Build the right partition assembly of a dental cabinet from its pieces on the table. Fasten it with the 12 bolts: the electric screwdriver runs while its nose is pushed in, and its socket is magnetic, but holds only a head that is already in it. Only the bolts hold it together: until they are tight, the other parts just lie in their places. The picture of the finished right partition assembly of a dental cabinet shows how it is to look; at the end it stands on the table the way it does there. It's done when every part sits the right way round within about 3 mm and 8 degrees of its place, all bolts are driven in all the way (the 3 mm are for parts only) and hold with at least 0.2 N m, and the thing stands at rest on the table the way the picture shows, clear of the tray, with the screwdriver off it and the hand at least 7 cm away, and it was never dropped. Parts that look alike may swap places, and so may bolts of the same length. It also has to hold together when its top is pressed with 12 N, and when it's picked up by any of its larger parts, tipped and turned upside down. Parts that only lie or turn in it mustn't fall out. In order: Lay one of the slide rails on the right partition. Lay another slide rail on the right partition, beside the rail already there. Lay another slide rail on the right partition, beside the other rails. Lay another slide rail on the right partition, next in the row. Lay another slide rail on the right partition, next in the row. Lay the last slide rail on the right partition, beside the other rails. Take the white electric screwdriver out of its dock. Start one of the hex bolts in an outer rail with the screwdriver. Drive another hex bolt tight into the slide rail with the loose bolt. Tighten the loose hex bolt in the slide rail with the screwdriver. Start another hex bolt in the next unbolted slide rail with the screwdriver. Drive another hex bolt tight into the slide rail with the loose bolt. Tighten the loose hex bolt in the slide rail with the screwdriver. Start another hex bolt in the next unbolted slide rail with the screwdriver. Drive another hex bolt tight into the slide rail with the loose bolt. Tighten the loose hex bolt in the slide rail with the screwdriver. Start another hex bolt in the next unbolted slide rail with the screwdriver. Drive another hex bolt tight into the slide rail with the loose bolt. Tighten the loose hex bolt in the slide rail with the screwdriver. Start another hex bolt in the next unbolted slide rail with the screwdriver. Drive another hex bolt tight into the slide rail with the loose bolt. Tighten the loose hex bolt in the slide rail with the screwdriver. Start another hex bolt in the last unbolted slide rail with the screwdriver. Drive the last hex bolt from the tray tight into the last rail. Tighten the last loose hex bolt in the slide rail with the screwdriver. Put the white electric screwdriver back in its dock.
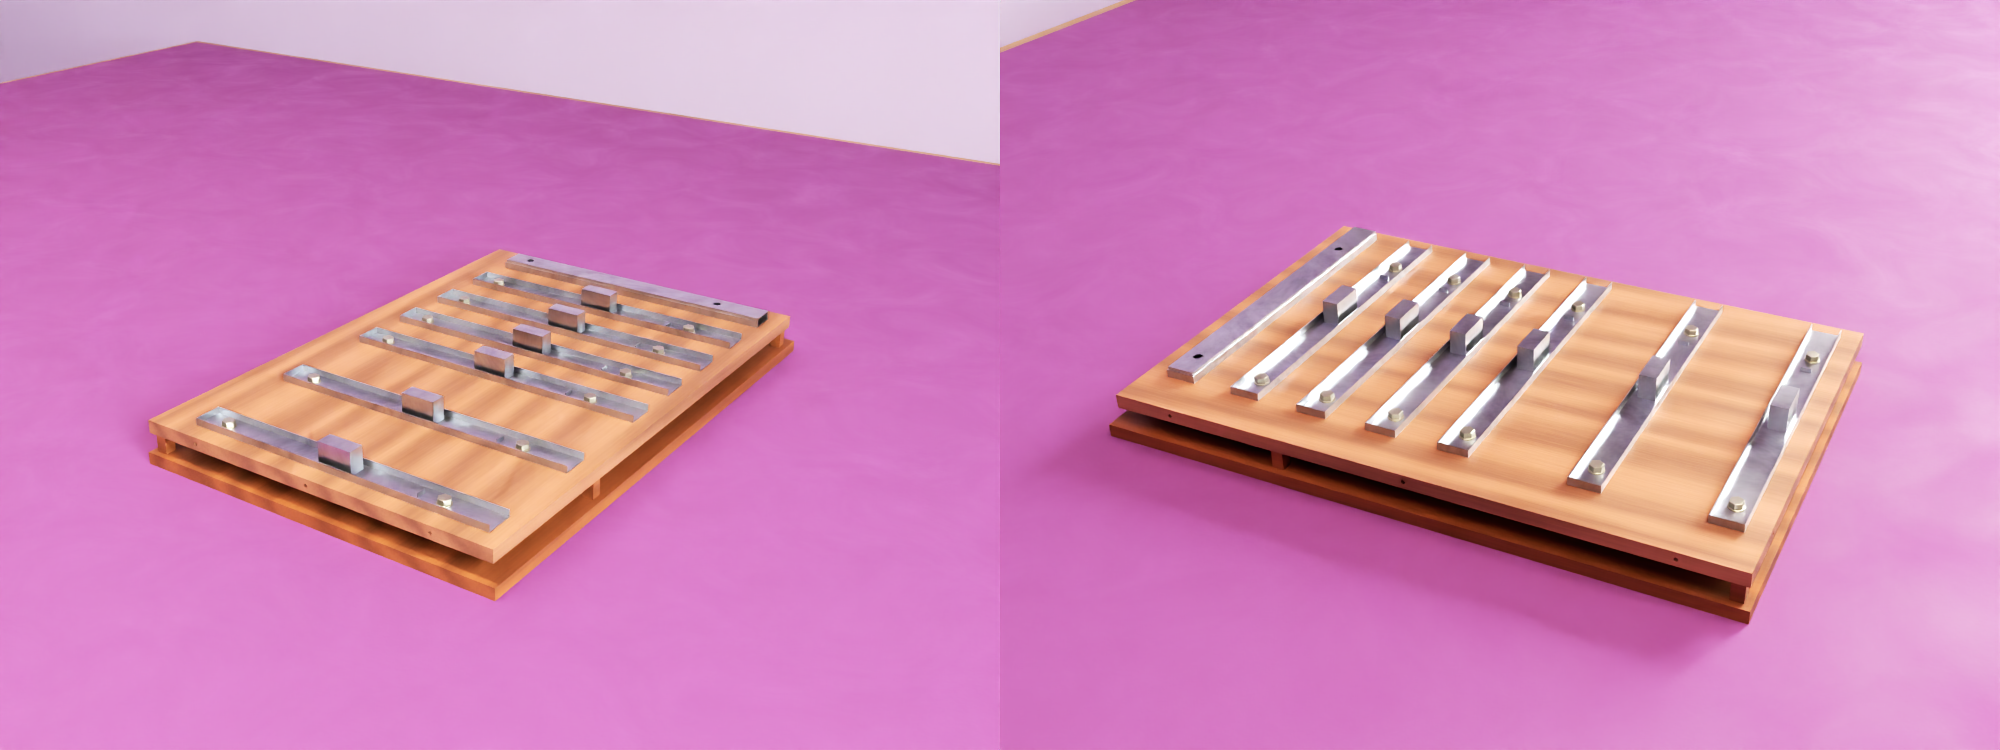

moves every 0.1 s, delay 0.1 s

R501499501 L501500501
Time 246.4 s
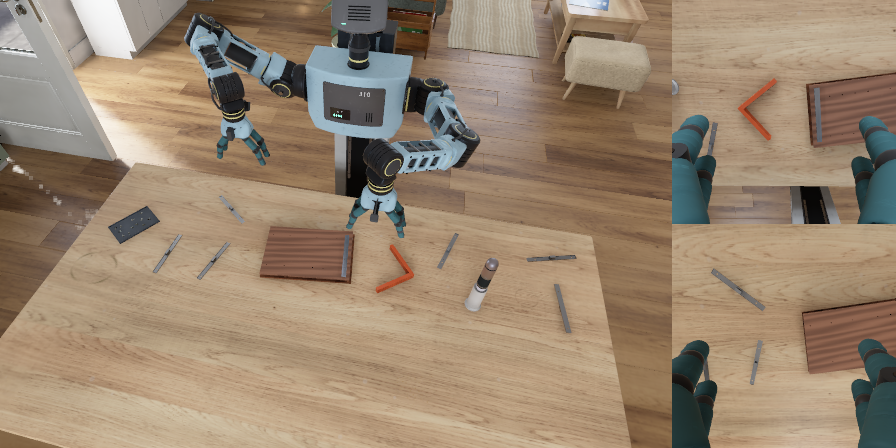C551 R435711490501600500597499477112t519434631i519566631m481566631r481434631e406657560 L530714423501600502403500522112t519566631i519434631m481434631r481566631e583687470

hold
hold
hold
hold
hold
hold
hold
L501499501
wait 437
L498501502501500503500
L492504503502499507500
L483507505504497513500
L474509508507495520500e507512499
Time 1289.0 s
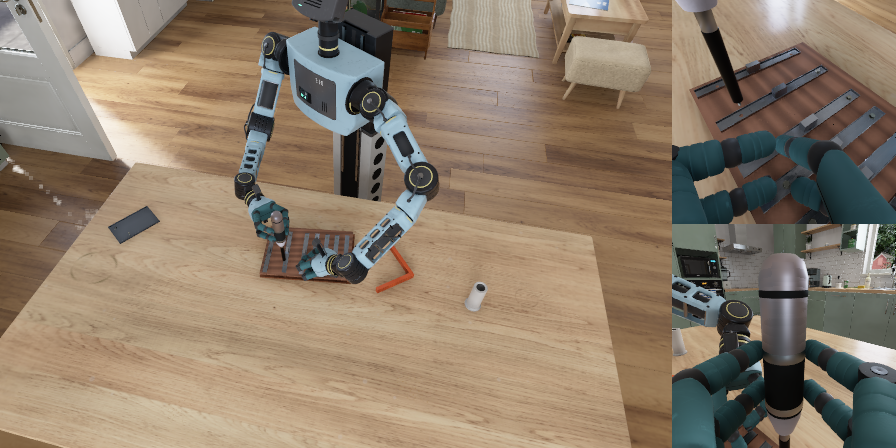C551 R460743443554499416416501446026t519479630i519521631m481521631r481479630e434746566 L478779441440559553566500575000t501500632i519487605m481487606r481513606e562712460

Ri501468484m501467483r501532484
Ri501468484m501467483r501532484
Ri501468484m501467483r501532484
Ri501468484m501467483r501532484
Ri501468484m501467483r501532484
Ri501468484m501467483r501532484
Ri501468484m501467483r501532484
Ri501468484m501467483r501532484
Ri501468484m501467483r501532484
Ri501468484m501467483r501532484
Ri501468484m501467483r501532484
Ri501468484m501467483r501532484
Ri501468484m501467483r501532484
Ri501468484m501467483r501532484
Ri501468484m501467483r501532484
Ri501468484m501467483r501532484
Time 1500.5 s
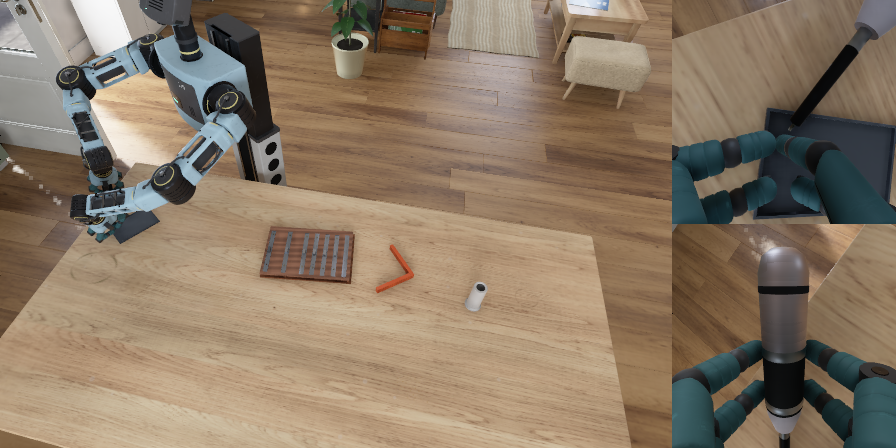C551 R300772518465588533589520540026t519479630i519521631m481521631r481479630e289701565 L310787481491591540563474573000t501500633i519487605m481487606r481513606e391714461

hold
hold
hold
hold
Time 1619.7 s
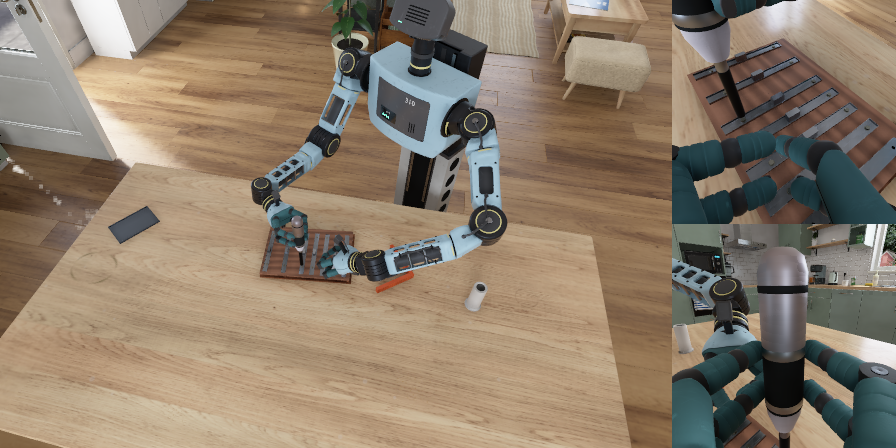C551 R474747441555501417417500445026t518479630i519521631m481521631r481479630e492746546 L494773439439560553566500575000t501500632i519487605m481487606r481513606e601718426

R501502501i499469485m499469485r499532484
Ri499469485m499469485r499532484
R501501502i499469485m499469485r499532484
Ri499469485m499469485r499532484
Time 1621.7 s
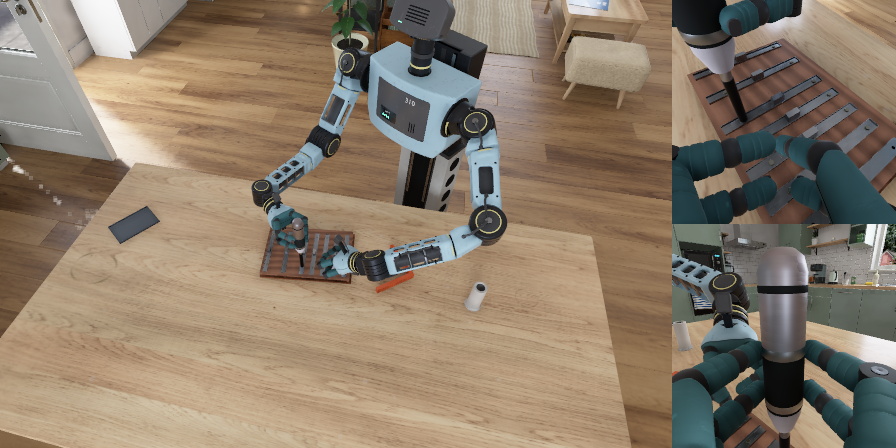C551 R474750441555501417417500445026t518479630i519521631m481521631r481479630e492746546 L494773439439560553566500575000t501500632i519487605m481487606r481513606e601718426

R500502501i498469485m498469485r498532484
R500503501i498469485m498469485r498532484
Ri498469485m498469485r498532484
Ri498469485m498469485r498532484
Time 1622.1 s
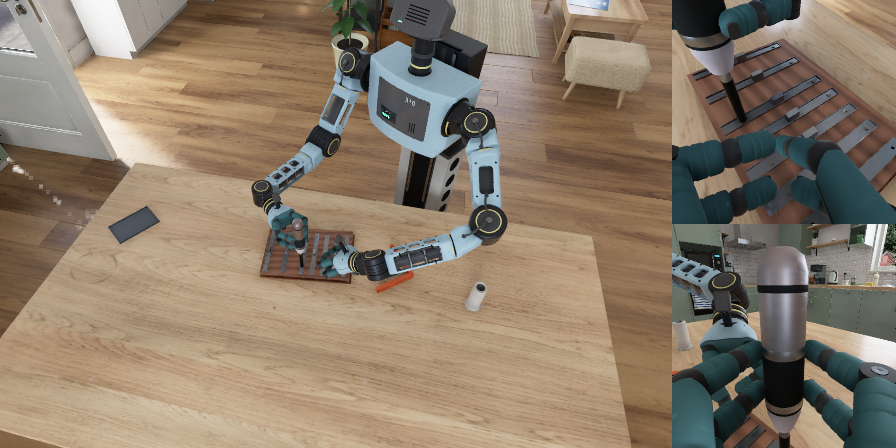C551 R474750441556501417417500444026t519479630i519521631m481521631r481479630e492746546 L494773440439560553566500575000t501500632i519487605m481487606r481513606e601718426

R501502501i498469485m498469485r498532484
R501503501i498469485m498469485r498532484
Ri498469485m498469485r498532484
Ri498469485m498469485r498532484
R500502502i498469485m498469485r498532484
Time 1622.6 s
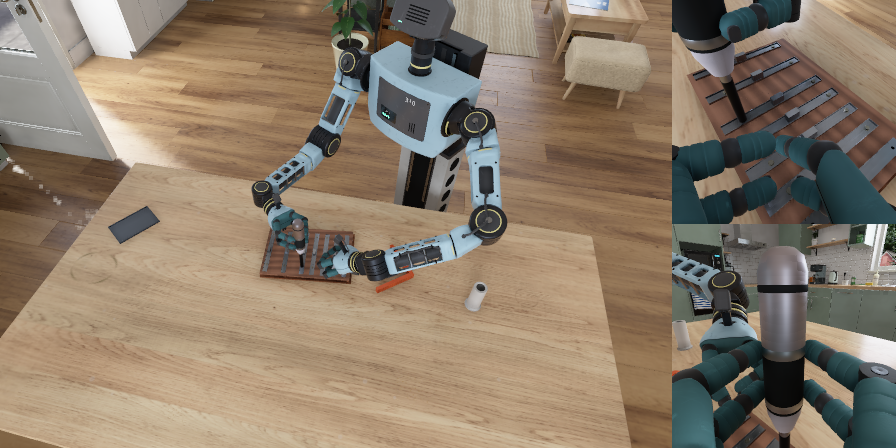C551 R474751441555501417417500445026t519479630i519521631m481521631r481479630e492746545 L494773440439560553566500575000t501500632i519487605m481487606r481513606e601718426

Ri498469485m498469485r498532484
R500503502i498469485m498469485r498532484
Ri498469485m498469485r498532484
Ri498469485m498468485r498532484
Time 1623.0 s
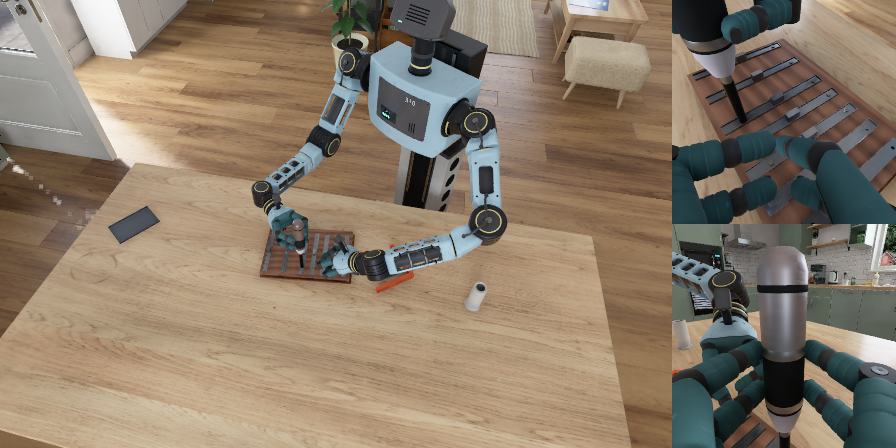C551 R474751441556501417417500444026t519479630i519521631m481521631r481479630e492746546 L494773440439560553566500575000t501500632i519487605m481487606r481513606e601718426

Rt500518494i498467484m498467484r498530485
R500503500t500517494i498466482m498465482r498529485
Ri498466482m498466482r498530485
Ri498467483m498467483r498530485
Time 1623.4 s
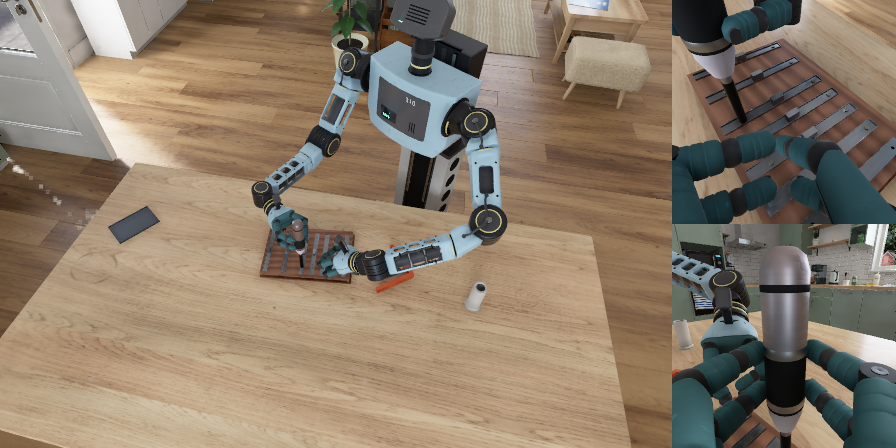C551 R474751441556500417417500444026t519480629i519522631m481522631r481480629e492746545 L494773440439560553566500575000t501500632i519487605m481487606r481513606e601718426

Ri498467484m498467484r498530485
R500503501i498468484m498467484r498531485
Ri498468484m498467484r498531485
Ri498468484m498467484r498531485
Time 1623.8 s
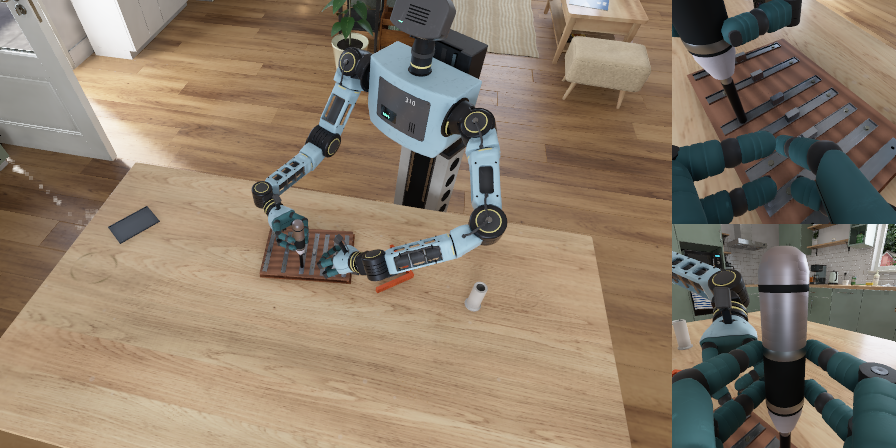C551 R474751441556500417417500444026t519479630i519521631m481521631r481479629e492746545 L494773440439560553566500575000t501500632i519487605m481487606r481513606e601718426

R500503501i498468484m498467484r498531485
Ri498467484m498467484r498531485
Ri498467484m498467484r498531485
R500503501i498467484m498467484r498531485
Ri498467483m498467483r498531485
R500504501i498467483m498467483r498531485
Ri498467483m498467483r498531485
R500503501i498467483m498467483r498531485
Ri498467483m498467484r498531485
Ri498467483m498467483r498531485
Ri498467483m498467483r498531485
Ri498467483m498467483r498531485
Ri498467483m498467484r498531485
Ri498467483m498467483r498531485
Ri498467483m498467483r498531485e509500492
Ri498467483m498467483r498531485
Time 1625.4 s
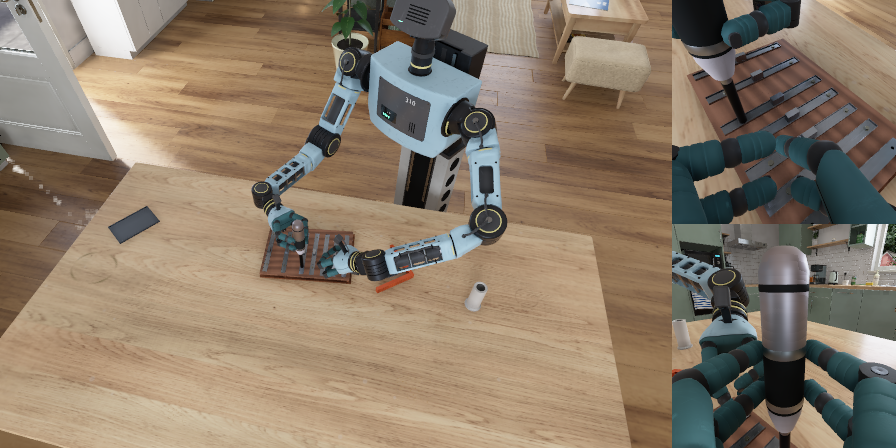C551 R474752441556500417417500444026t519479630i519521631m481521631r481479630e492746545 L494773440439560553566500575000t501500632i519487605m481487606r481513606e600718426

Ri498467483m498467484r498531485
Ri498467483m498467484r498531485
R500502501i498467483m498467483r498531485
R500500502i498467483m498467483r498531485
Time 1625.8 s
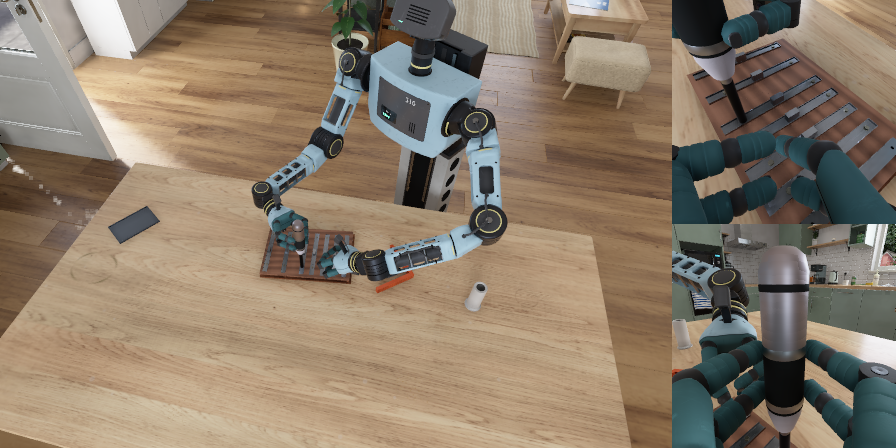C551 R474752441556500417417500444026t519479630i519521631m481521631r481479630e494746543 L494773440439560553566500575000t501500632i519487605m481487606r481513606e601718426

R502498503499500502500i498467483m498467483r498531485
R506497506497500504500i498467483m498467483r498531485
R510499509494500508500i498467483m498467483r498531485
R514501512491500511500i498467483m498467483r498531485
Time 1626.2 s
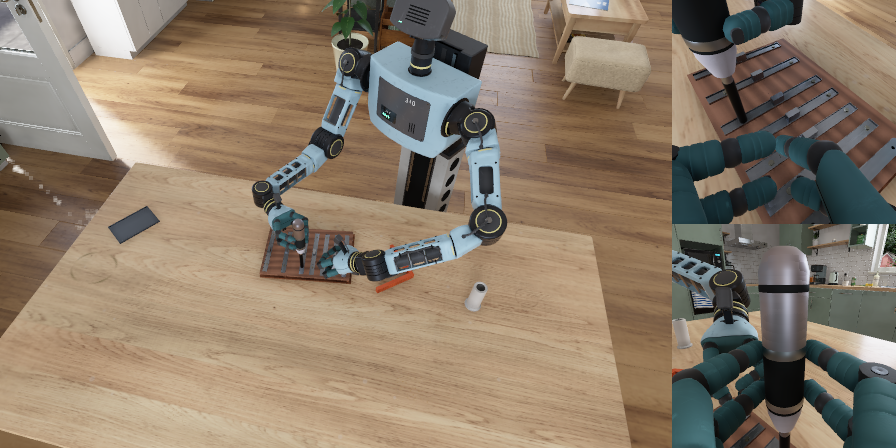C551 R475751441556500417417498444026t519479630i519521631m481521631r481479630e495747544 L494773439439560553566500575000t501500632i519487605m481487606r481513606e601718426

R516502514490500513500i498467483m498467483r498530485
R517503515489500513500i498467483m498467483r498530485
R517505515489500513500i498467483m498467483r498530485
R517506515488500514500i498467483m498467483r498530485
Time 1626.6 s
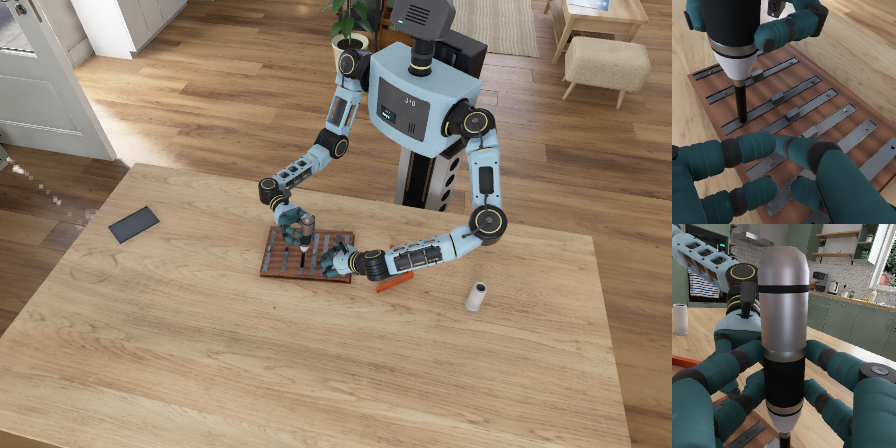C551 R480751445555499417418481446026t519479630i519521631m481521631r481479630e500751548 L494773439439560553566500575000t501500632i519487605m481487606r481513606e601718426

R515506514489500513500i498467483m498467483r498530485
R513505513491500511500i498467483m498467483r498530485
R510500510494499508500i498468483m498467483r498530485
R507494507i498468483m498467483r498530485
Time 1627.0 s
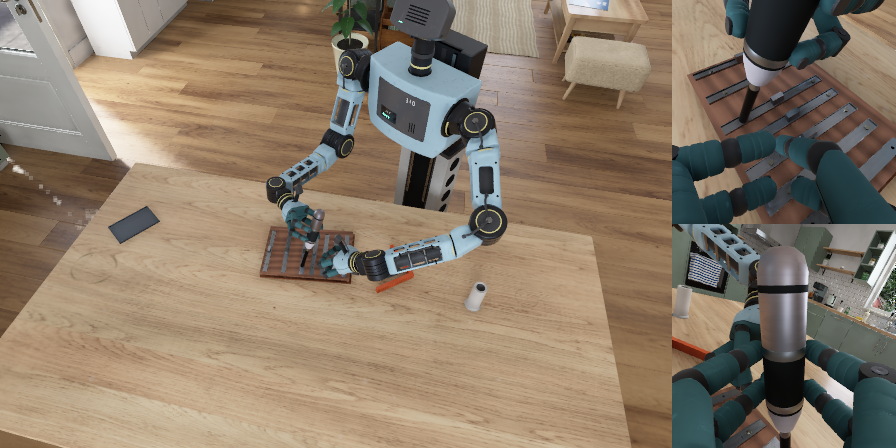C551 R485753450555497417422462450026t519479630i519521631m481521631r481479630e505754552 L494773440439560553566500575000t501500632i519487605m481487606r481513606e601718426

R506486505i498468483m498467483r498530485
R505482505499500500500i498468484m498468484r498531486
R505484504499500500500i498468484m498468484r498531486
R503490503i498468484m498468484r498531486
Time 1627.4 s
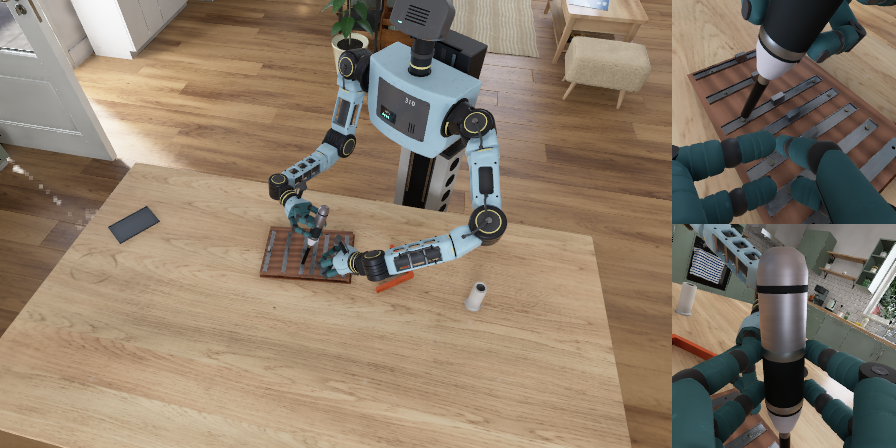C551 R487750451556497417424458450026t519479630i519521631m481521631r481479630e506755554 L493773439439560553566500575000t501500632i519487605m481487606r481513606e601718426

Ri498468484m498468484r498531485
Ri498468484m498468484r498531485
Ri498468484m498468484r498531485
Ri498468484m498468484r498531485
Ri498468484m498468484r498531485
Ri498468484m498468484r498531485
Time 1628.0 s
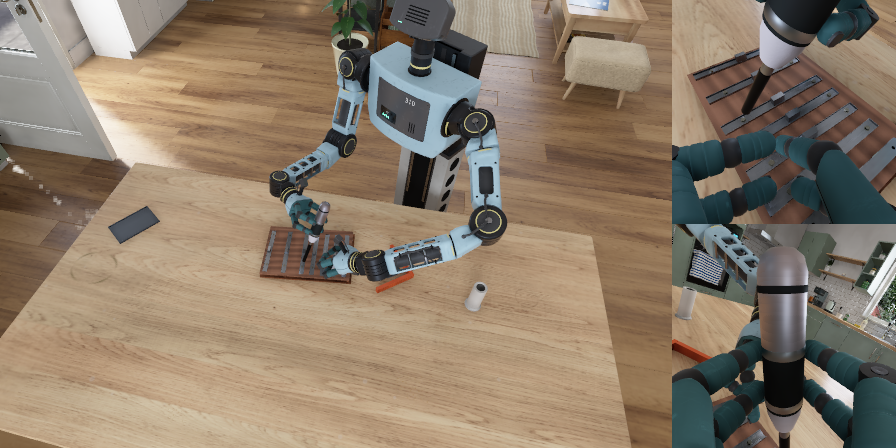C551 R488748452556497417424458450026t519479630i519521631m481521631r481479630e507755555 L494773439439560553566500575000t501500632i519487605m481487606r481513606e601718426

Ri498468484m498468484r498531485
Ri498468484m498468484r498531485
Ri498468484m498468484r498531485
Ri498468484m498468484r498531485
Ri498468484m498468484r498531485
Ri498468484m498468484r498531485
Ri498468484m498468484r498531485
Ri498468484m498468484r498531485
Ri498468484m498468484r498531485
Ri498468484m498468484r498531485
Ri498468484m498468484r498531485
Ri498468484m498468484r498531485
Ri498468484m498468484r498531485
Ri498468484m498468484r498531485
Ri498468484m498468484r498531485
Ri498468484m498468484r498531485
Ri498468484m498468484r498531485
Ri498468484m498468484r498531485
Ri498468484m498468484r498531485
Ri498468484m498468484r498531485
Ri498468484m498468484r498531485
Ri498468484m498468484r498531485
Ri498468484m498468484r498531485
Ri498468484m498468484r498531485
Ri498468484m498468484r498531485
Ri498468484m498468484r498531485
Ri498468484m498468484r498531485
Ri498468484m498468484r498531485
Rt501518494i498468484m498468484r498531485
Ri498468484m498468484r498531485
Ri498468484m498468484r498531485
Ri498468484m498468484r498531485
Rt500519493i498469484m498468484r498531485
Ri498469484m498468484r498531485
Ri498469484m498468484r498531485
Ri498469484m498468484r498531485
Ri498469484m498468484r498531485
Ri498469484m498468484r498531485
Ri498469484m498468484r498531485
Ri498469484m498468484r498531485
Ri498469484m498468484r498531485
R500497502i498469484m498468484r498531485 L500498501
R500491502i498469484m498468484r498531485 L500490502
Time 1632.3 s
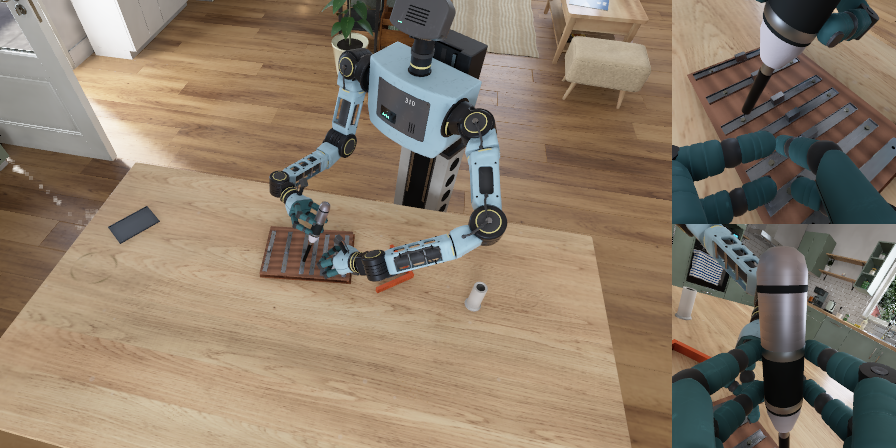C551 R488748452556497417424458450026t519478630i519521630m481521631r481478630e507755555 L494773439439560553566500575000t501500632i519487605m481487606r481513606e601718426

R500484502i498469484m498468484r498531485 L501481502
R501479501i498469484m498468484r498531485 L501474502
R501478501i498469484m498468484r498531485 L501472501
R501483501i498469484m498468484r498531485 L500480501
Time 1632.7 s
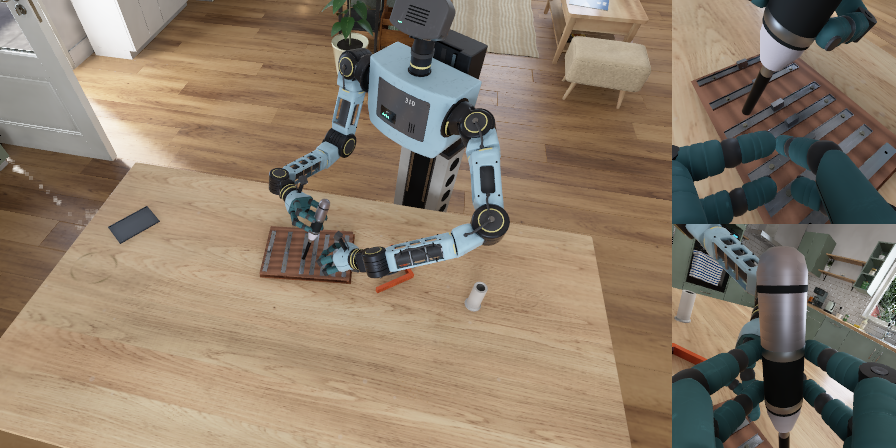C551 R488744452556497417424458450026t519478630i519521630m481521631r481478630e506755555 L494768440439560553566500576000t501500632i519487605m481487606r481513606e602716425

R500490501i498469484m498468484r498531485 L500488501
Ri498469484m498468484r498531485
Ri498469484m498468484r498531485
Ri498469484m498468484r498531485
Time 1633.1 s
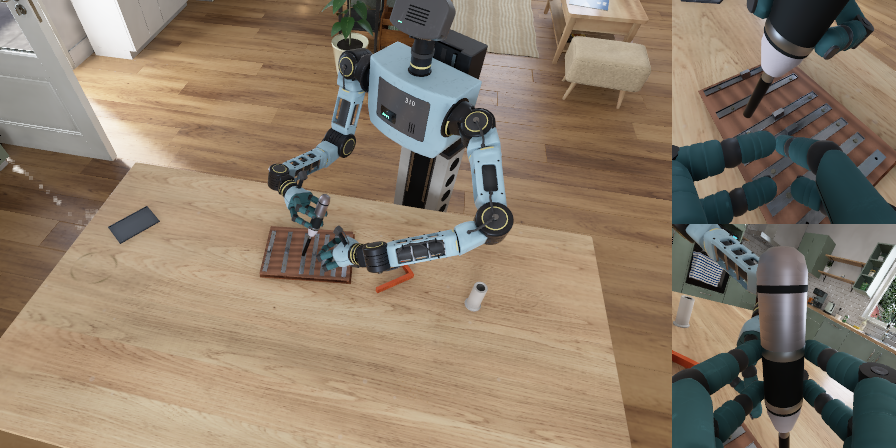C551 R488740452556497417424458450026t519478630i519521630m481521631r481478630e506755554 L494763439439560553566500576000t501500632i519487605m481487606r481513606e603714425

Ri498469484m498468484r498531485
Ri498469484m498468484r498531485
Ri498469484m498468484r498531485
Ri498469484m498468484r498531485 B500500502
Ri498469484m498468484r498531485 B500500510
Ri498469484m498468484r498531485 B500500523
Ri498469484m498468484r498531485 B500500536
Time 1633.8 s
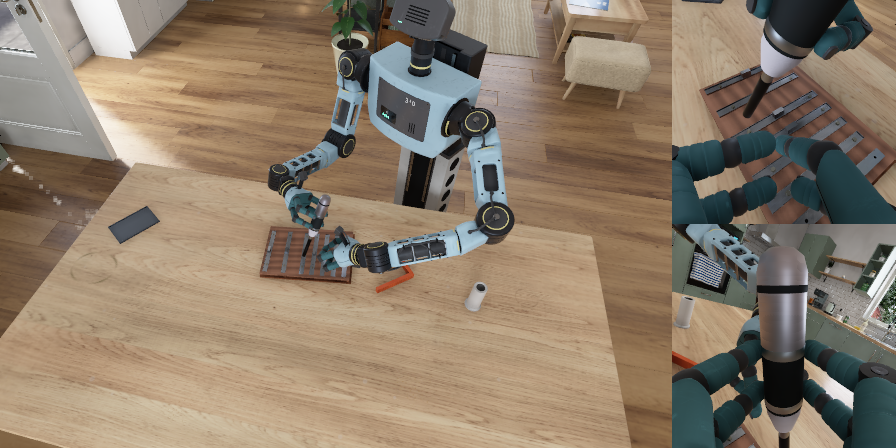C551 R489740451557497418425458449026t519478630i519521630m481521631r481478630e506755553 L495763439439560552565500576000t501500632i519487605m481487606r481513606e604714425

Ri498469484m498468484r498531485 B500500548
Ri498469484m498468484r498531485 B500500558
Ri498469484m498468484r498531485 B500500566
Ri498469484m498468484r498531485 B500500571
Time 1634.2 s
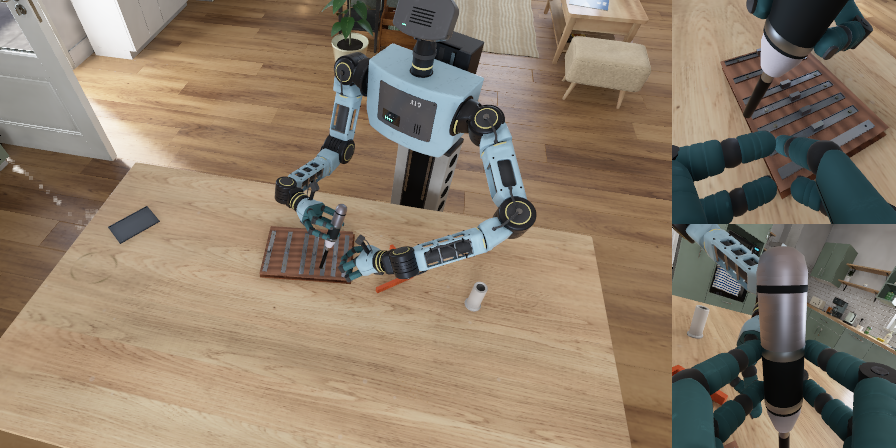C551 R502740440568497427433458439026t519478630i519521630m481521631r481478630e505755544 L510763429432560543553500585000t501500632i519487605m481487606r481513606e621714430

Ri498469484m498468484r498531485 B500500573
Ri498469484m498468484r498531485 B500500573
Ri499469484m498468484r499531485 B500500570
Ri499469484m499468484r499531485 B500500564
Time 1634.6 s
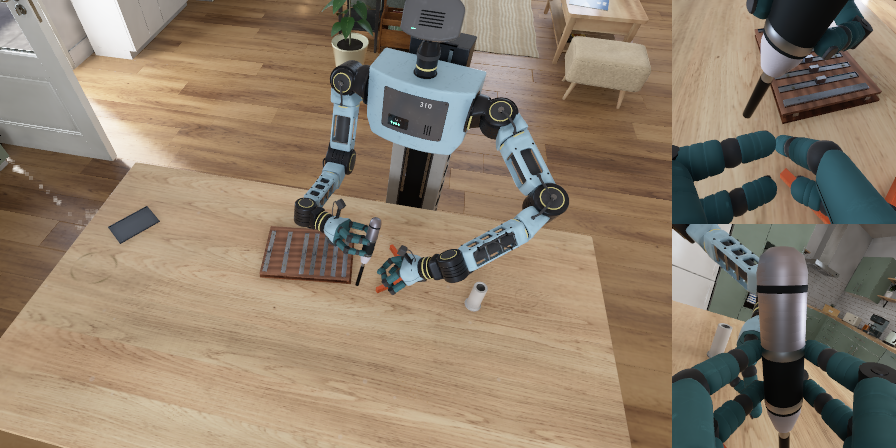C551 R527740427583497444448458426026t519478630i519520630m481520631r481478630e507755529 L537763417424560527533500594000t501500632i519487605m481487606r481513606e644714444

Ri499469484m499469484r499531485 B500500557
Ri499469484m499469484r499531485 B500500547
Ri499469484m499469484r499531485 B500500535
Ri499469484m499469484r499531485 B500500522
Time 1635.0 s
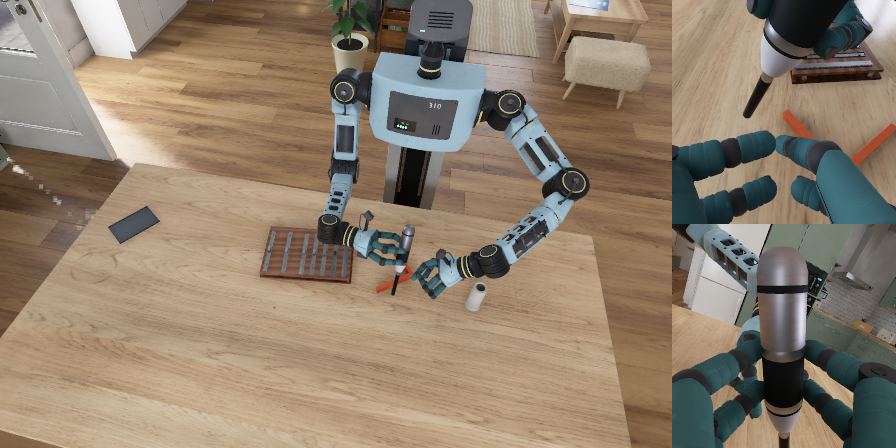C551 R549740421591497459462458418026t519478630i519520630m481520631r481478630e511755517 L560763413421559513516500599000t501500632i519487605m481487606r481513606e661714458

Ri499469484m499469484r499532485 B500500509
Ri499469484m499469484r499532485
Ri499469484m499469484r499532485
Ri499469484m499469484r499532484
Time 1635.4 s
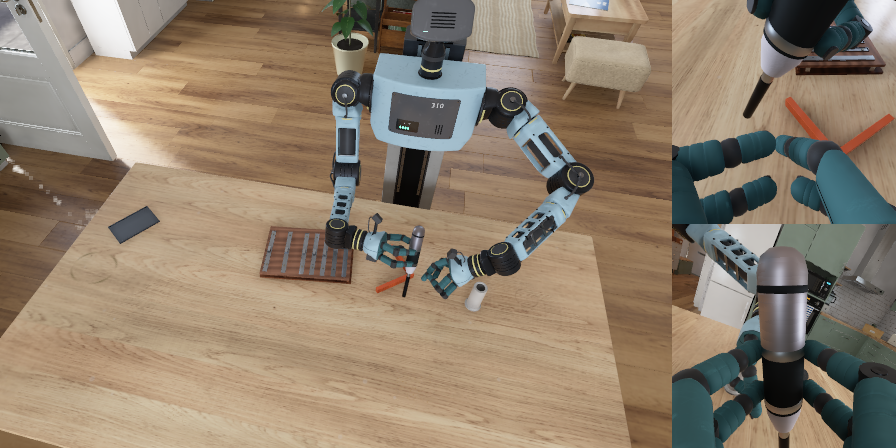C551 R554740420593497463465458416026t519478630i519520630m481520631r481478630e512755515 L566763413420560510512500599000t501500632i519487605m481487606r481513606e664714461

Ri499469484m499469484r499532484
Ri499469484m499469484r499532484
Ri499469484m499469484r499532484
Ri499469484m499469484r499532484
Ri499469484m499469484r499532484
Ri499469484m499469484r499532484
Ri499469484m499469484r499532484
Ri499469484m499469484r499532484
Ri499469484m499469484r499532484
Ri499469484m499469484r499532484
Ri499469484m499469484r499532484
Ri499469484m499469484r499532484
Ri499469484m499469484r499532484
Ri499469484m499469484r499532484
Ri499469484m499469484r499532484
Ri499469484m499469484r499532484
Ri499469484m499469485r499532484
Ri499469484m499469485r499532484
Ri499469484m499469484r499532484
Ri499469484m499469484r499532484
Ri499469484m499469485r499532484
Ri499469484m499469485r499532484
Ri499469484m499469485r499532484
Ri499469484m499469485r499532484
Ri499469484m499469485r499532484
Ri499469484m499469485r499532484
Ri499469484m499469485r499532484
Ri499469484m499469485r499532484
R500492502i499469485m499469485r499532484 L504491501498499497500
R501483502501499500500i499469485m499469485r499532484 L511482500496498494500
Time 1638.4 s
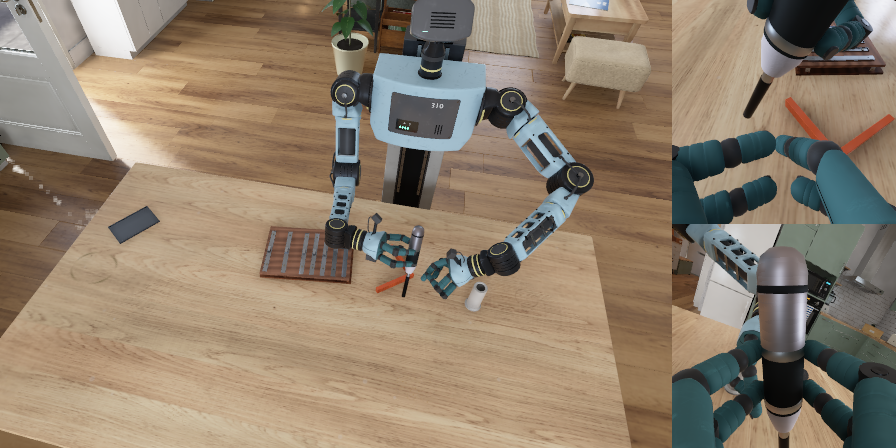C551 R554740420593497463465458416026t519478630i519520630m481520631r481478630e512755515 L565763413420560510512500599000t501500632i519487605m481487606r481513606e664714461

R503471503502499499500i499469484m499469485r499532484 L521470500493497490500
R504460504504498499500i499469484m499469485r499532484 L530461499492497488500
R506453505504498499500i499469485m499469485r499532484 L539457499491497486500
R507449507505498499500i499469485m499469485r499532484 L545457498490496485500
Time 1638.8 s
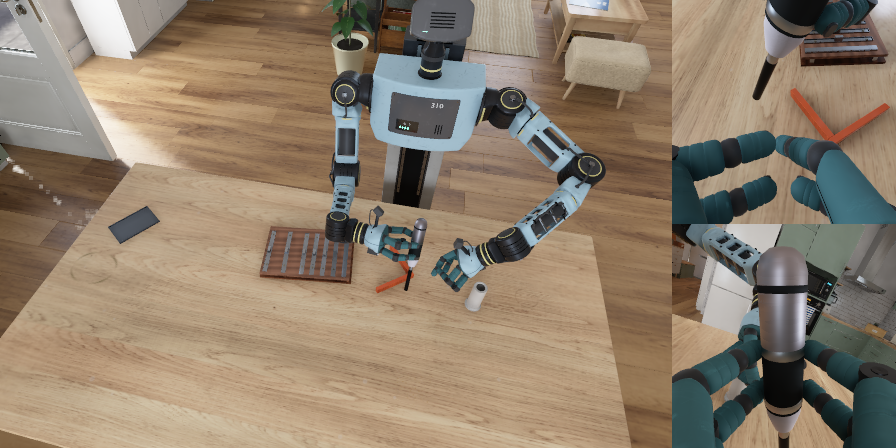C551 R555731420593497464466461415026t519478630i519520630m481520631r481478630e511754513 L573754412427569502509506599000t501500632i519487605m481487606r481513606e670707463

R510449509506498498500i499469485m499469485r499532484 L549460497491496485500
R512449512506497498500i499469485m499469485r499532484 L552463497491496485500
R516451515507496498500i499469485m499469485r499532484 L554466497491497486500
R519454519508496498500i499469485m499469485r499532484 L555468497491497486500
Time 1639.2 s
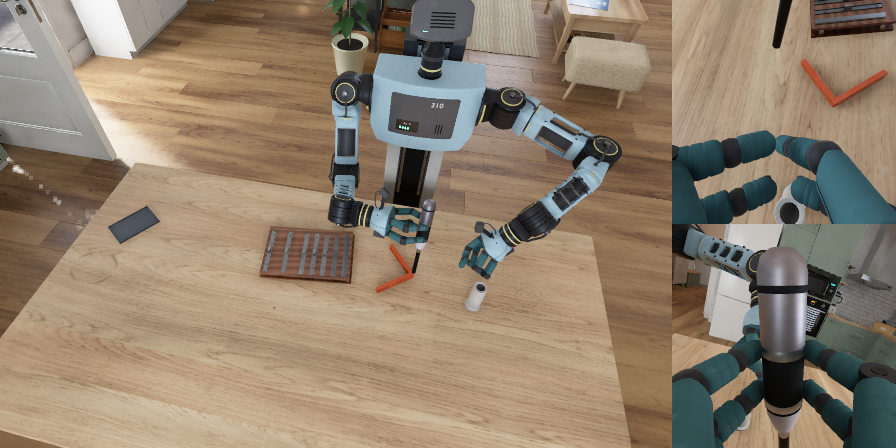C551 R558714423594499466468467411026t519478630i519520630m481520631r481478630e510752509 L590741410440579491506516598000t501500632i519487605m481487606r481513606e679698470

R524461523509496497500i499469485m499469485r499532484 L556471497491497486500
R529469528510495497500i499469485m499469485r499532484e514498497 L557473497492496485500
R532485530511495497500i499469485m499469485r499532484 L558475497492496485500
R534501531512494497500m499469485r499532484 L559476497491496485500
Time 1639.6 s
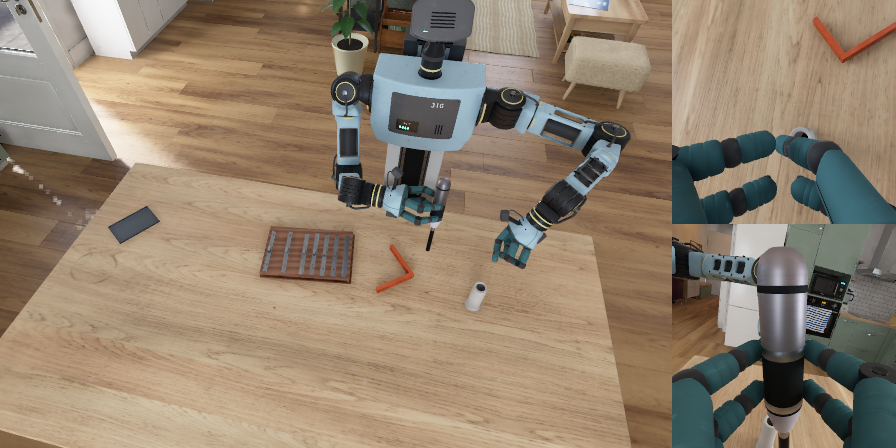C551 R567702430596500471471478407026t519478630i519520630m481520631r481478630e512750506 L609732409453586480505526597000t501500632i519487605m481487606r481513606e686693478

R531519527512494497500m499469485r499532484 L559478497491496485500
R527531523511495497500m499469485r499532484 L559479497490496484500
R520539517509495497500m499469485r499532484 L559481497489496482500
R515542512508496498500m499469485 L558484496488495481500
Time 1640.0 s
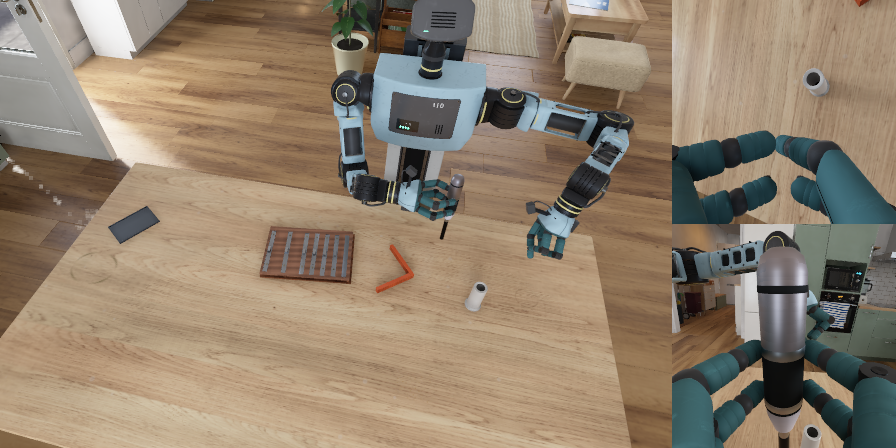C551 R577709438597500476476492403026t519478630i519520630m481520631r481478630e517753512 L630725407469590468506535593000t501500632i519487605m481487606r481513606e690690487

R510538508506497499500 L550487497489495481500
R506531505505498499500 L540491498490495483500
R502520503 L526494499492497487500
R500510502502499500500 L513497500
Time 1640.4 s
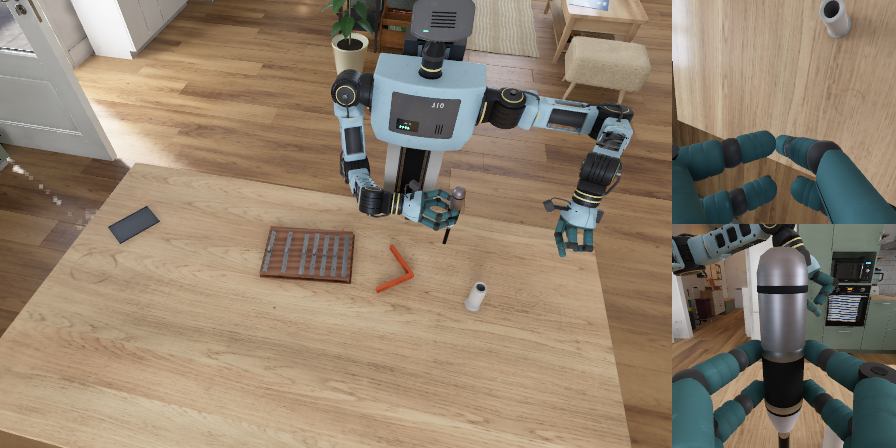C551 R581721440598500480480499402026t519478630i519520630m481520631r481478630e519756519 L646721405489589456509545589000t501500632i519487605m481487606r481513606e693688494

hold
hold
hold
hold
hold
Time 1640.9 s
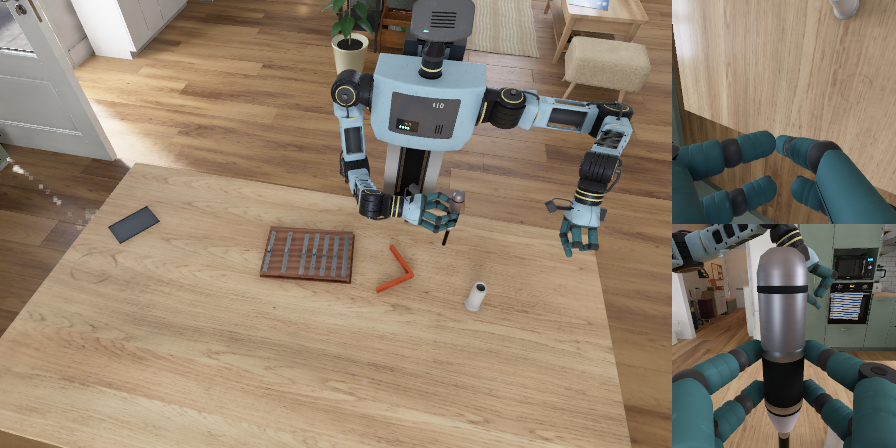C551 R581723440598500480480501402026t519478630i519520630m481520631r481478630e519756520 L649721405494588453511547588000t501500632i519487605m481487606r481513606e693688496

B502501500
B510507500
B523515500
B532521500
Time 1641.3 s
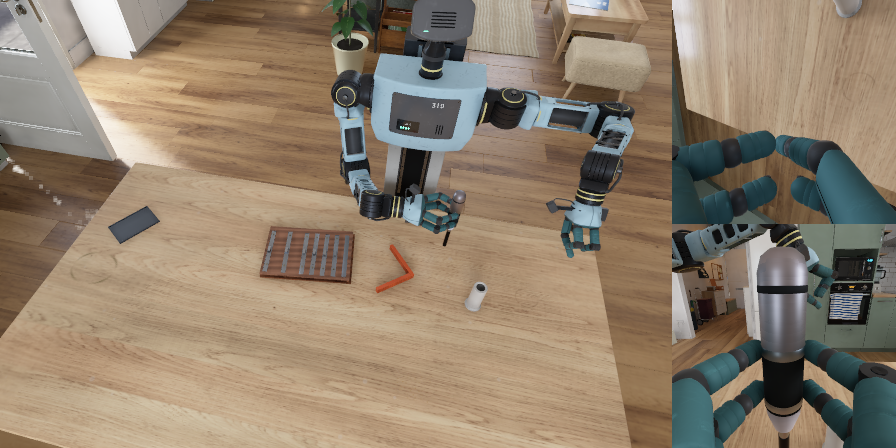C551 R582722438598500480480500402026t519478630i519520630m481520631r481478630e519756518 L649720403494588453511547587000t501500632i519487605m481487606r481513606e694688494

B532521500
B524516500
B511507500
hold
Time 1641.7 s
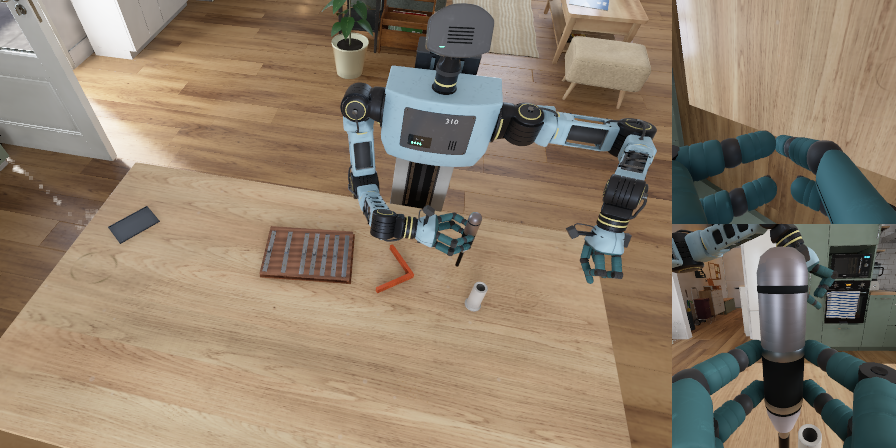C551 R588724421598501480480501402026t519478630i519520630m481520631r481478630e525756504 L656723386493589454510546588000t501500632i519487605m481487606r481513606e699688480

hold
hold
hold
hold
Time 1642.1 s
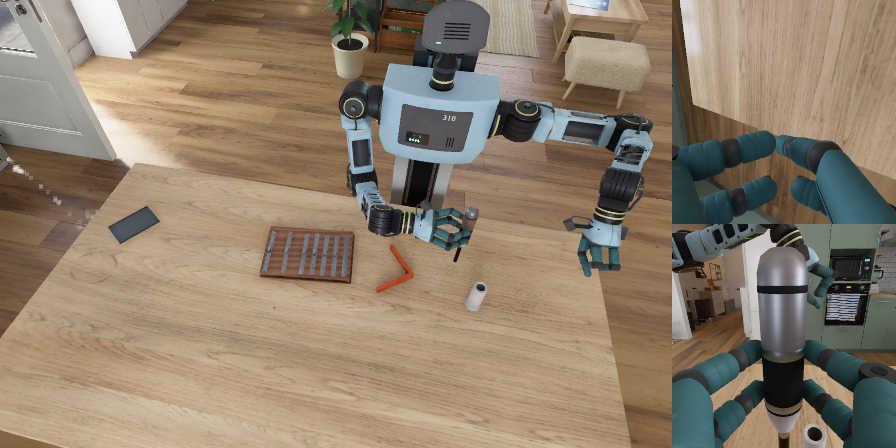C551 R587722425598500480480500402026t519478630i519520630m481520631r481478630e525756504 L654720389494588453511547588000t501500632i519487605m481487606r481513606e700688479

hold
hold
hold
hold
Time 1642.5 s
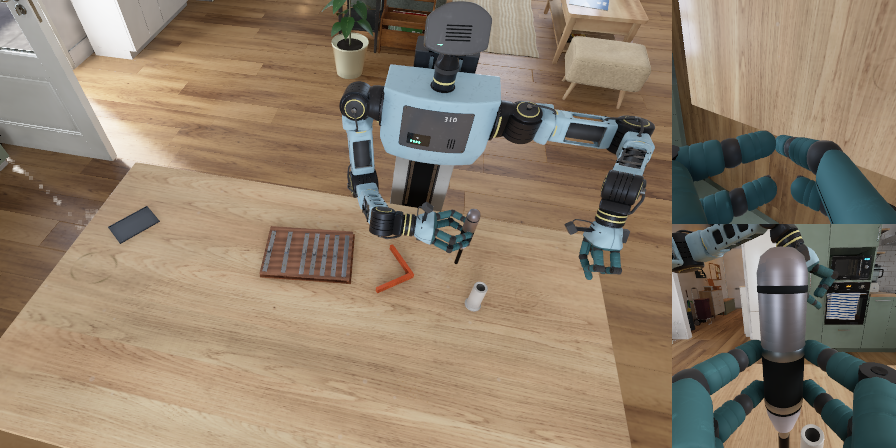C551 R587723424598500480480501402026t519478630i519520630m481520631r481478630e525756504 L655721389494588453511547588000t501500632i519487605m481487606r481513606e700688479

L500500500
hold
hold
hold
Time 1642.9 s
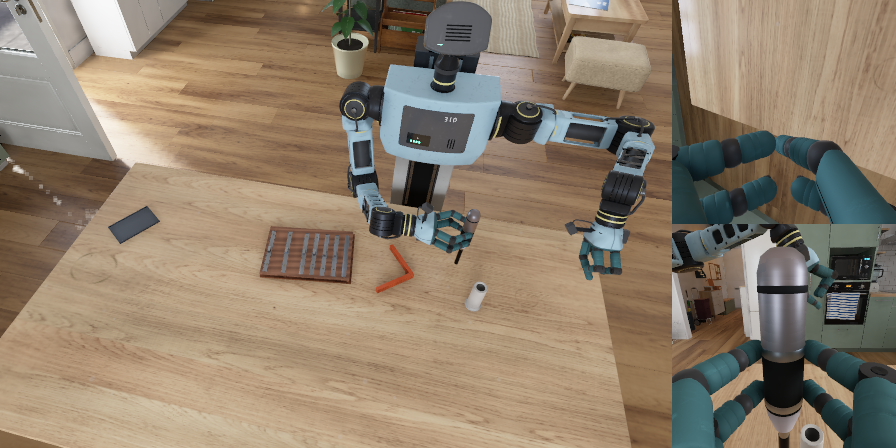C551 R587723424598501480480501402026t519478630i519520630m481520631r481478630e525756503 L655721388494588454511547588000t501500632i519487605m481487606r481513606e700688479

hold
hold
Rt499519493
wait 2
Ri500470485
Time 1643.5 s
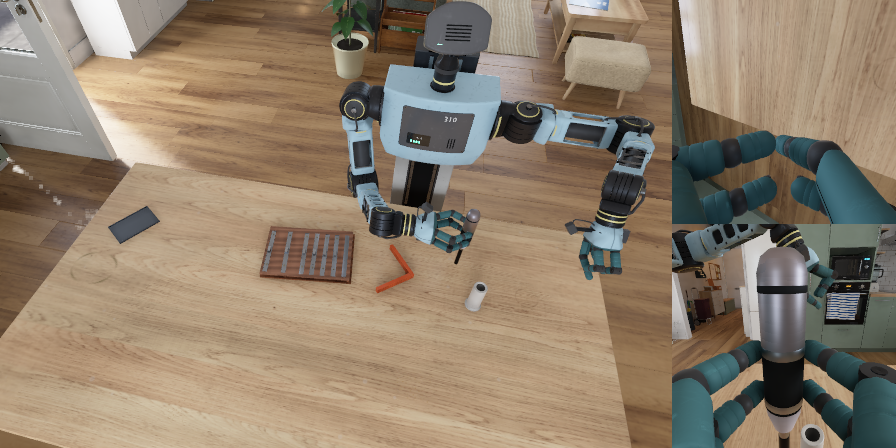C551 R587723424598501480480501402026t518478630i519520630m481520631r481478630e525756504 L655721388494588454511547588000t501500632i519487605m481487606r481513606e700688479

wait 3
R500499501
R507499495
R516499487e501495484
R528500476e495490472
R536501468e494486464
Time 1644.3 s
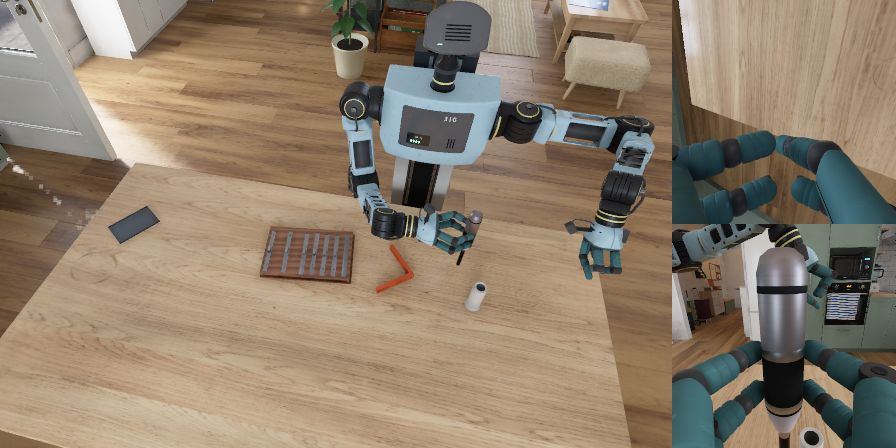C551 R590723422598500481481501402026t518478630i519520630m481520631r481478630e525755502 L655721389494588453511547588000t501500632i519487605m481487606r481513606e700688479

R536505468e494484464
R530510472499501500500e498485470
R519517482
R510523491
